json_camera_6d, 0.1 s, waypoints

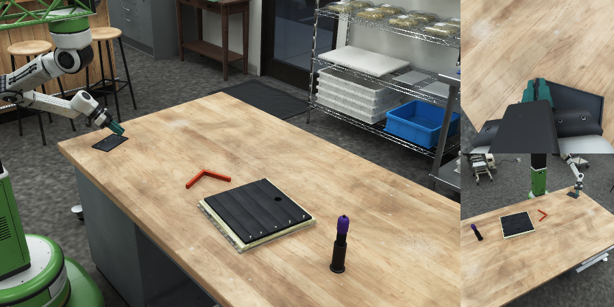R -514 -103 2301, 72 62 31, -4 49 -87, 11. Base. Camera 1077, -1 -87 -49
{"arm": {"position": [-0.514, -0.103, 2.301], "rotation": [0.690, -0.617, -0.380, -0.040, 0.491, -0.870], "gripper": 0.011}, "base": [0.000, 0.000, 0.000]}

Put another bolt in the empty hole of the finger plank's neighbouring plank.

{"arm": {"position": [-0.517, -0.099, 2.303], "rotation": [0.639, -0.658, -0.397, -0.035, 0.491, -0.870], "gripper": 0.011}, "base": [0.000, 0.000, 0.000]}
